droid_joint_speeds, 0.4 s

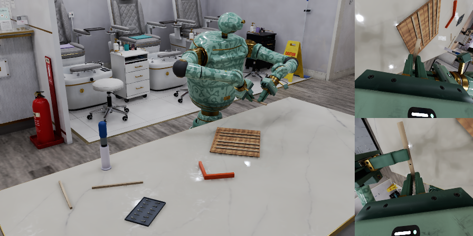R joints 109 57 -106 119 -75 49 34, 449 -107 164, 0 70 -71, -1 -71 -70, 8. L joints 89 20 -81 95 109 -61 85, 505 -93 164, 0 -71 -70, 0 -70 71, 8. Torso joints 238. Base. Camera 1693 -1598 816, -73 57 -38, 61 79 0

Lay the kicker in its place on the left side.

[0.00, 0.00, 0.00, 0.00, 0.00, 0.00, 0.00, 1.00, 0.01, 0.00, 0.00, 0.00, 0.01, -0.01, 0.01, 0.73, 0.000, 0.000, 0.000, 0.000]
